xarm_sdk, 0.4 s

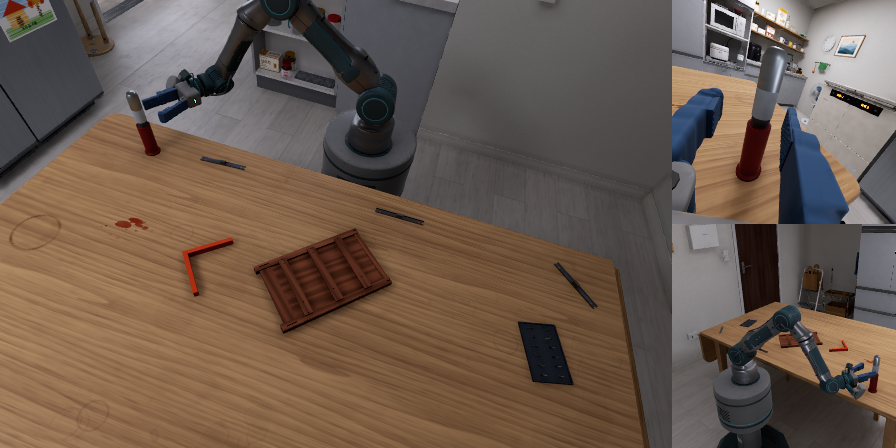R 323 -654 142, 87 -49 0, -49 -87 -1, 70. Base. Camera 1112 147 887, -60 -13 -79, -31 95 9
arm.set_servo_cartesian([322.6, -654.0, 141.8, -81.2, -89.7, -128.4])
arm.set_gripper_position(661)
base.move(0.0, 0.0, 0.0)

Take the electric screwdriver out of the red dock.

arm.set_servo_cartesian([363.9, -667.0, 141.3, -74.1, -89.7, -135.5])
